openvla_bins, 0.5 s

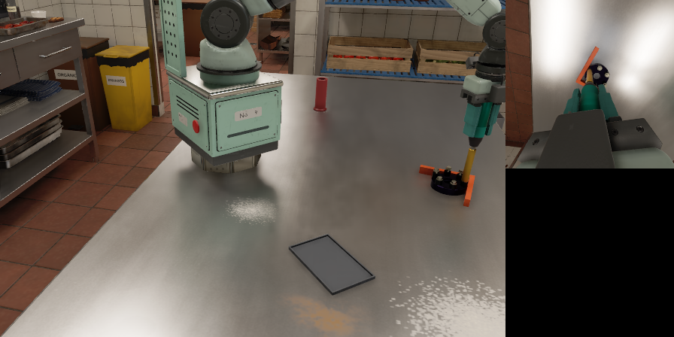R 514 -89 1028, 0 89 46, -97 10 -20, 33. Camera 1318, 0 -89 -46

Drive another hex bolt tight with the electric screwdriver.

127 130 129 128 128 128 62
